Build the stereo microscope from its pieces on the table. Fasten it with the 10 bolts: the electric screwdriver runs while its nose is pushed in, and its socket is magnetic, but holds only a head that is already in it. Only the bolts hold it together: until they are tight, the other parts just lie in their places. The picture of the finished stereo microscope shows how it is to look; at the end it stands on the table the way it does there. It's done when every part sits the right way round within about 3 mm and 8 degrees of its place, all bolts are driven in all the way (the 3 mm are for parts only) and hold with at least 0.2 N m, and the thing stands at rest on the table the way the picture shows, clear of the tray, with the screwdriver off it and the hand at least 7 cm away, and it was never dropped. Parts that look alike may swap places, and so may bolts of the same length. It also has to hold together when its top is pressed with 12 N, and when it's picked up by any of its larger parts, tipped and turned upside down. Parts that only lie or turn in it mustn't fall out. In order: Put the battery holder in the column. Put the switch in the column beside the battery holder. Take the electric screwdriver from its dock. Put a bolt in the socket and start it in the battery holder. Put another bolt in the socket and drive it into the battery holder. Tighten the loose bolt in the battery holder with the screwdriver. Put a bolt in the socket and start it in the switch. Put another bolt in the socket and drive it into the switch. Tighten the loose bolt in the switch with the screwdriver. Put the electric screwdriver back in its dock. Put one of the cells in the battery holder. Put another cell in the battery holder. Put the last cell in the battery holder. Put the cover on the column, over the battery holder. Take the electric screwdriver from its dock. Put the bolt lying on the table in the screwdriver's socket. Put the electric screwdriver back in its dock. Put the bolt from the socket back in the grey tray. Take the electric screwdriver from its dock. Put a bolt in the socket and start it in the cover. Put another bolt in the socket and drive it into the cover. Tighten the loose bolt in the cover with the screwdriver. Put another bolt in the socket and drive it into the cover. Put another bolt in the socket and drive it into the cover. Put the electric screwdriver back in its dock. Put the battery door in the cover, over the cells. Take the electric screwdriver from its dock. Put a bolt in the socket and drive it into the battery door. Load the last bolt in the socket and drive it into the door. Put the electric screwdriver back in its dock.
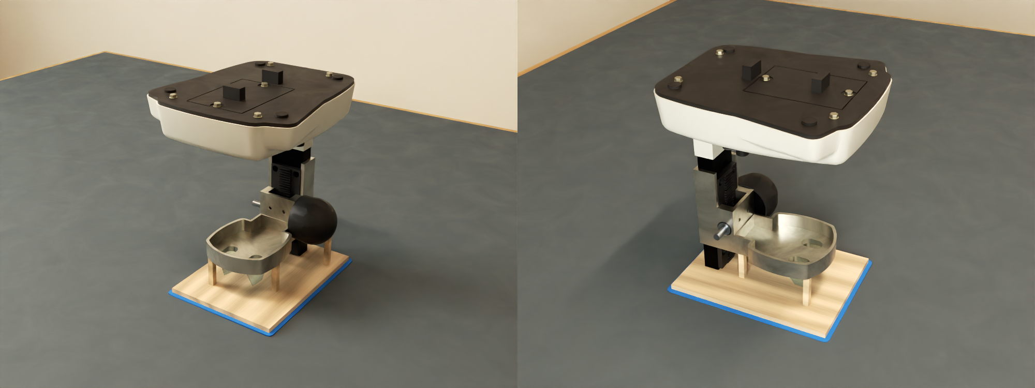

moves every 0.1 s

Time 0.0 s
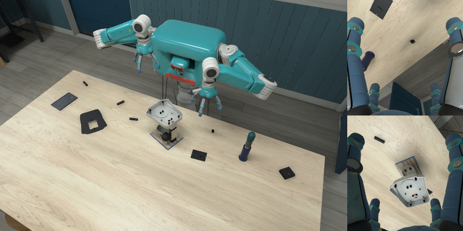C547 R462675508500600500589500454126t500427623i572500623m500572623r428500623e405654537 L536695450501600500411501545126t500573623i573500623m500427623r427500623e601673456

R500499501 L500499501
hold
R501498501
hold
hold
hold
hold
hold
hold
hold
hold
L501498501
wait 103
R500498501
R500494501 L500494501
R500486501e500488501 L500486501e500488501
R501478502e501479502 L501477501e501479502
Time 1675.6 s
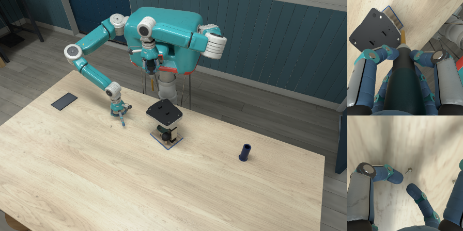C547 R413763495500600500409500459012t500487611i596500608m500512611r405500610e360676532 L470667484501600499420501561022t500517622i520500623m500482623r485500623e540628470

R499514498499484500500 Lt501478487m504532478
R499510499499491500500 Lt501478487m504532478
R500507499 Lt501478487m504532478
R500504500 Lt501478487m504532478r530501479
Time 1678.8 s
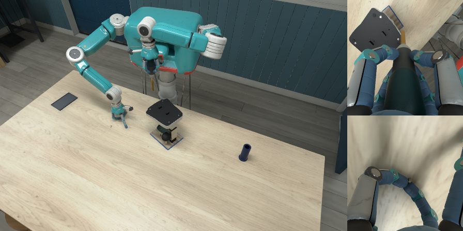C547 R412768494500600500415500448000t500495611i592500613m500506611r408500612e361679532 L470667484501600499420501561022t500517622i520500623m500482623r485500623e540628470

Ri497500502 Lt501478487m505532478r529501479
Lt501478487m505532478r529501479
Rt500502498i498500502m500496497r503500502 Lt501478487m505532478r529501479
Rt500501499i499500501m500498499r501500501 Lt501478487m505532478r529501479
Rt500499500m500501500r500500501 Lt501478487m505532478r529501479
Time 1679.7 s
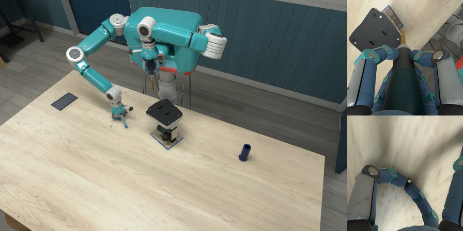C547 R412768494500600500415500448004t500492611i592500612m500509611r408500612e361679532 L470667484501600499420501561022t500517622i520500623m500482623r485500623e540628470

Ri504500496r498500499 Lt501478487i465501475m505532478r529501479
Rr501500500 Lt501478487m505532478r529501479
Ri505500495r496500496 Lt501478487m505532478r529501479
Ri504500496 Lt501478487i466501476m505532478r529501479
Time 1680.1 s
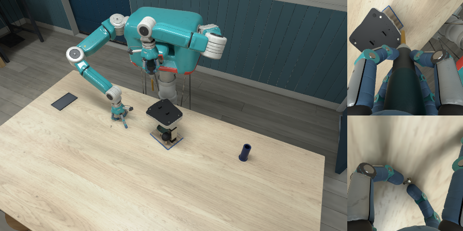C547 R412768494500600500415500448012t500488610i593500612m500513610r407500611e361679532 L470667484501600499420501561022t500517622i520500623m500482623r485500623e540628470

Rt500499501i505500496m500501501r495500495 Lt501478487i466501476m505532478r529501479
Rr498500498 Lt501478486i466501475m505532477r529501479
Ri505500495r499500500 Lt501478487i465501475m505532478r529501479
Ri503500497r501500501 Lt501478487m505532478r529501479
Ri502500498r501500501 Lt501478487i466501476m505532478r529501479
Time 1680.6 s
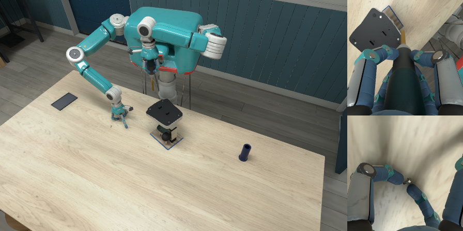C547 R412768494500600500415500448012t500488610i595500610m500513610r404500608e361679532 L470667484501600499420501561022t500517622i520500623m500482623r485500623e540628470

Rt500499502i501500499m500501502 Lt501478487i466501476m505532478r529501479
Lt501478487i466501476m505532478r529501479
R500499501t500498502i502500498 Lt501478487m505532478
R500498501 Lt501478487m505532478
Lt501478487m505532478
R500499500m500502501 Lt501478487m505532478
Lt501478487m505532478
R500500500 Lt501478487m505532478
R500501500 Lt501478487m505532478
Lt501478487m505532478
Lt501478487m505532478
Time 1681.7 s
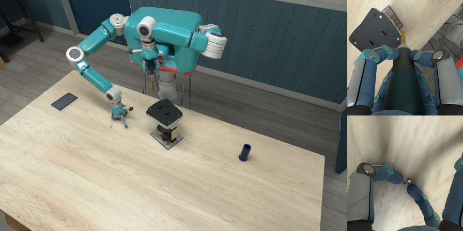C547 R413768494500600500415500448013t500487611i595500610m500513611r404500608e362679532 L470667484501600499420501561022t500517622i520500623m500482623r485500623e540628470

Lt501478487m505532478
Lt501478487m505532478
Rt500504501i502500498m500496501 Lt501478487m505532478
Rt500505500m500495500 Lt501478487m505532478
Lt501478487m505532478
R500501501t500505500m500495500 Lt501478487m505532478
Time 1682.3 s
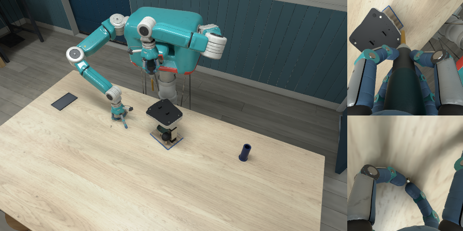C547 R412768494500600500415500448004t500492611i594500610m500509611r404500608e362679531 L470667484501600499420501561022t500517622i520500623m500482623r485500623e540628470

Rt500505500m500495500 Lt501478487i466501476m505532478
Lt501478487i466501476m505532478
Rt500503500m500495500 Lt501478487i466501476m505532478
Rt500501499i501500499m500498498r501500501 Lt501478487i466501476m505532478
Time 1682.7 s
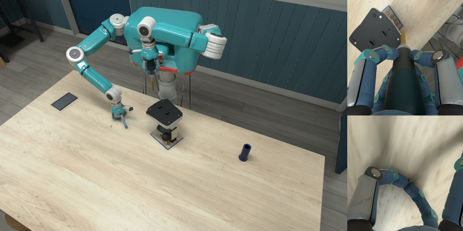C547 R412768494500600500415500448000t500495611i594500610m500507611r404500608e362679531 L470667484501600499420501561022t500517622i520500623m500482623r485500623e540628470

Rt500502498i499500501m500496497r503500503 Lt501478487i466501476m505532478
Ri497500502r504500504 Lt501478487i466501476m505532478
Ri497500503r505500504 Lt501478487i466501476m505532478
Ri496500503r505500504 Lt501478487i466501476m505532478
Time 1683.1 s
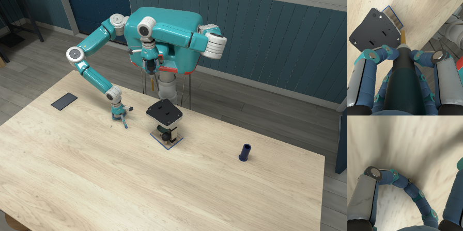C547 R412768494500600500415500448000t500495610i593500611m500507610r407500611e362679531 L470667484501600499420501561022t500517622i520500623m500482623r485500623e540628470

Ri495500504r505500504 Lt501478487i466501476m505532478
Rr505500504 Lt501478487i466501476m505532478
Ri495500504 Lt501478487i466501476m505532478
Rr505500504 Lt501478487i466501476m505532478r529501480
Ri496500503 Lt501478487i466501476m505532478r529501480
Lt501478487i466501476m505532478r529501480
Rr504500503 Lt501478487m505532478
Lt501478487m505532478
Lt501478487m505532478r529501480
Ri495500504 Lt501478487m505532478r529501480
Rr505500504 Lt501478487i466501476m505532478r529501480
Ri496500503 Lt501478487i466501476m505532478r529501480
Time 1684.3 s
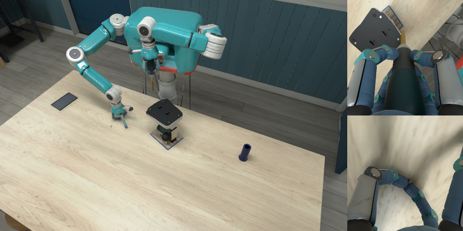C547 R412768494500600500415500448000t500495610i592500612m500507610r407500612e362679531 L470667484501600499420501561022t500517622i520500623m500482623r484500623e540628470

Lt501478487i466501476m505532478r529501480
Rr504500503 Lt501478487i466501476m505532478r529501480
Rt500503498i498500502m500494496 Lt501478487i466501476m505532478r529501480
Rt500504497m500493495 Lt501478487i466501476m505532478r529501480
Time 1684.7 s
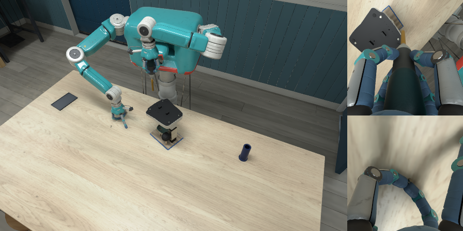C547 R412768494500600499415500448000t500495610i592500613m500507610r407500612e362679532 L470667484501600499420501561022t500517622i520500623m500482623r484500623e540628470

R500499502t500505497m500492495 Lt501478487i466501476m505532478r529501480
R500497502t500505496m500492494 Lt501478487i466501476m505532478r529501480
R500494501t500506496i497500503m500491494r505500504 Lt501478487i466501476m505532478r529501480
R500490501t500506495m500490492r505500504 Lt501478487i466501476m505532478r529501480
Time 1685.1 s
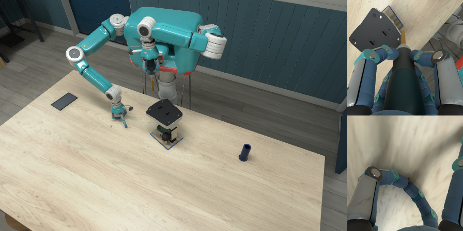C547 R412768494500600500415500448000t500496610i591500614m500506611r410500614e361678532 L470667484501600500420501561022t500517622i520500623m500482623r484500623e540628470

R500488501i497500502m500489492r504500503e499490499 Lt501478487i466501476m505532478r529501480
R501488501t500507494i498500501m500488491r502500501 Lt501478487i466501476m505532478r529501480
R501491501m500488490 Lt501478487i466501476m505532478r529501480
Rt500508493i501500500m500487489r501500501 Lt501478487i466501476m505532478r529501480
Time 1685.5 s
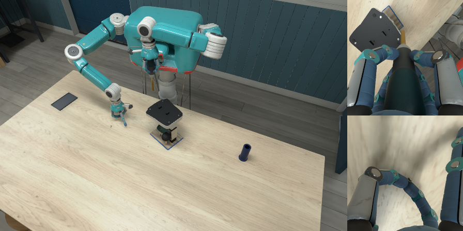C547 R413764494500600500415500448000t500496611i584500618m500506611r414500616e361675531 L470667484501600499420501561022t500517622i520500623m500482623r484500623e540627470

Ri501500499r504500503 Lt501478487i466501476m505532478r529501480
Rr505500503 Lt501478487i466501476m505532478r529501480
Ri499500500r502500501 Lt501478487i466501476m505532478r529501480
Ri496500502 Lt501478487i466501476m505532478r529501480
Ri495500503r501500501 Lt501478487i466501476m505532478r529501480
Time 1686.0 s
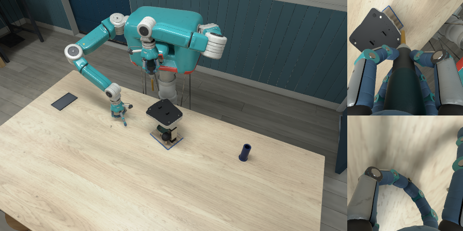C547 R412763494500600500415500448000t500496610i583500618m500506611r417500619e361675531 L470667484501600499420501561022t500517622i520500623m500482623r484500623e540627470

Ri495500503r503500502 Lt501478487i466501476m505532478r529501480
Ri496500502r503500501 Lt501478487i466501476m505532478r529501480
Rr499500499 Lt501478487i466501476m505532478r529501480
Rr499500499 Lt501478487i466501476m505532478r529501480
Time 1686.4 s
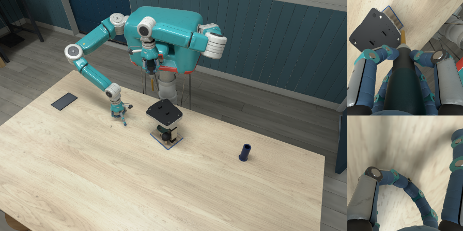C547 R412764494500600500415500448000t500496610i578500621m500506611r420500620e361675531 L470667484501600499420501561022t500517622i520500623m500482623r484500623e540627470

Ri498500501r503500501 Lt501478487i466501476m505532478r529501480
Ri498500501r504500502 Lt501478487i466501476m505532478r529501480
Rr504500502 Lt501478487i466501476m505532478r529501480
Rr504500502 Lt501478487i466501476m505532478r529501480
Rr503500501 Lt501478487i466501476m505532478r529501480
Lt501478487i466501476m505532478r529501480
Lt501478487i466501476m505532478r529501480
Lt501478487i466501476m505532478r529501480
Lt501478487i466501476m505532478r529501480
Lt501478487i466501476m505532478r529501480
Lt501478487i466501476m505532478r529501480
Lt501478487i466501476m505532478r529501480
Lt501478487i466501476m505532478r529501480
Lt501478487i466501476m505532478r529501480
Lt501478487i466501476m505532478r529501480
Rm500486489 Lt501478487i466501476m505532478r529501480
Lt501478487i466501476m505532478r529501480
Lt501478487i466501476m505532478r529501480
Lt501478487i466501476m505532478r529501480
Lt501478487i466501476m505532478r529501480
Lt501478487i466501476m505532478r529501480
R500500501 Lt501478487i466501476m505532478r529501480
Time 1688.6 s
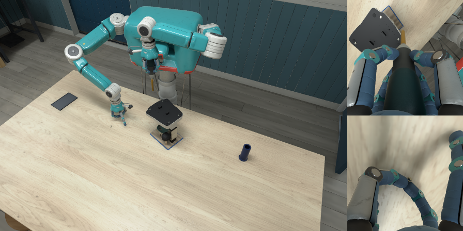C547 R412764494500600500415500448000t500496611i576500622m500506611r425500622e361675531 L470667484501600499420501561022t500517622i520500623m500482623r484500623e540627470

R500504501 Lt501478487i466501476m505532478r529501480
R501507501 Lt501478487i466501476m505532478r529501480
R501507501 Lt501478487i466501476m505532478r529501480
R501505501 Lt501478487i466501476m505532478r529501480
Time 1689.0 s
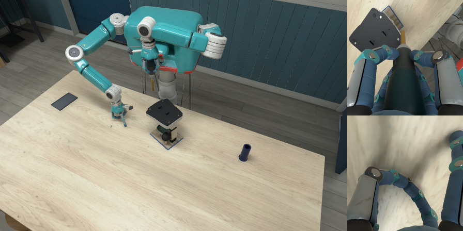C547 R413766494500600500415500448000t500496611i576500622m500506611r424500621e361677531 L470667484501600499420501561022t500517622i520500623m500482623r484500623e540627470

R500505501i499500500 Lt501478487i466501476m505532478r529501480
R500506502 Lt501478487i466501476m505532478r529501480
R500506502 Lt501478487i466501476m505532478r529501480
Lt501478487i466501476m505532478r529501480
Lt501478487i466501476m505532478r529501480
Lt501478487i466501476m505532478r529501480
Rt500507494m500488491 Lt501478487i466501476m505532478r529501480
Rt500503497m500495496r501500501 Lt501478487i466501476m505532478r529501480
Rt500499500m500501500r501500500 Lt501478487i466501476m505532478r529501480
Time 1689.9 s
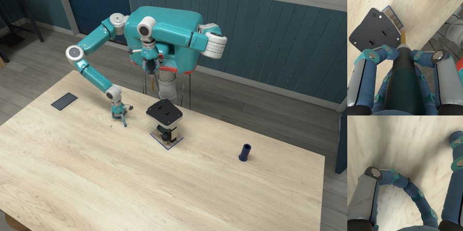C547 R413766494500600499415500448000t500495611i576500621m500506611r422500620e362677531 L470667484501600499420501561022t500517622i520500623m500482623r484500623e540627470

Rt500498500m500502500r501500500 Lt501478487i466501476m505532478r529501480
Rt500497500m500504500r501500500 Lt501478487i466501476m505532478r529501480
Rt500495500m500505500 Lt501478487i466501476m505532478r529501480
Rt500494500i505500498m500505500r495500498 Lt501478487i466501476m505532478r529501480
